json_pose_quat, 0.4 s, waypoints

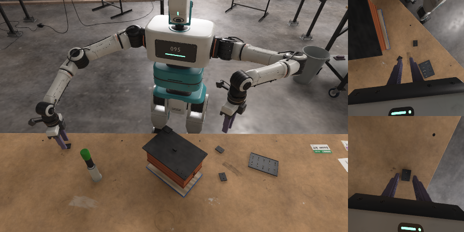R 514 -522 796, 0 0 -100, -92 -39 0, 46. L 399 301 1037, 0 0 -100, -90 44 0, 24. Base. Camera 1069 207 1767, -67 -15 -72, -24 97 2
{"right": {"position": [0.514, -0.522, 0.796], "rotation": [0.001, -0.834, 0.552, 0.000], "gripper": 0.046}, "left": {"position": [0.399, 0.301, 1.037], "rotation": [0.000, 0.530, -0.848, 0.000], "gripper": 0.024}, "base": [0.000, 0.000, 0.000]}

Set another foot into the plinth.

{"right": {"position": [0.515, -0.523, 0.776], "rotation": [0.000, -0.836, 0.549, -0.003], "gripper": 0.006}}
